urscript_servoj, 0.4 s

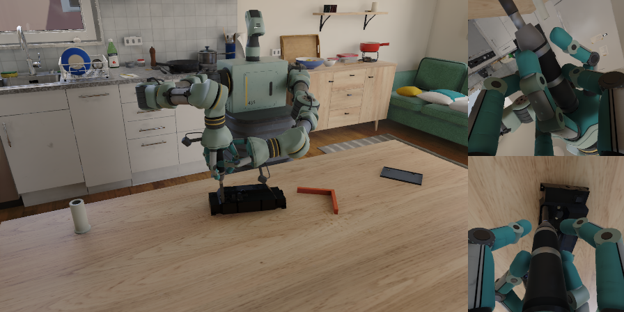R joints 99 56 -89 88 -122 118 32, 518 -369 163, -1 7 -100, -78 63 5, 41, tips 0 -29 146, 25 14 146, -25 14 146. L joints 79 -22 -84 26 -39 67 -17, 511 -363 198, -27 -95 -15, 96 -26 -3, 20, tips 0 29 146, 8 -10 142, -5 -10 142. Torso joints 262. Base. Camera 1375 -708 625, -83 38 -41, 42 91 -1
servoj([1.7202, 0.9809, -1.5563, 1.5388, -2.1328, 2.0679, 0.5562]) # right
rq_move(181) # right
set_thumb([0.000, -0.029, 0.146]) # right
set_index([0.025, 0.014, 0.146]) # right
set_middle([-0.025, 0.014, 0.146]) # right
servoj([1.3795, -0.3881, -1.4664, 0.4501, -0.6835, 1.1708, -0.3004]) # left
rq_move(220) # left
set_thumb([0.000, 0.029, 0.146]) # left
set_index([0.008, -0.010, 0.142]) # left
set_middle([-0.005, -0.010, 0.142]) # left
set_torso([0.262])
set_base([0.000, 0.000, 0.0000])

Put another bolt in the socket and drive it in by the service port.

servoj([1.7107, 0.9822, -1.5537, 1.5438, -2.1332, 2.0592, 0.5642]) # right
set_thumb([0.000, -0.029, 0.147]) # right
set_index([0.025, 0.014, 0.147]) # right
set_middle([-0.025, 0.015, 0.146]) # right
servoj([1.3798, -0.3855, -1.4653, 0.4557, -0.6819, 1.1679, -0.3018]) # left
rq_move(246) # left
set_thumb([0.000, 0.001, 0.133]) # left
set_index([-0.002, 0.007, 0.132]) # left
set_middle([0.002, 0.008, 0.133]) # left
set_base([0.000, 0.000, -0.0001])
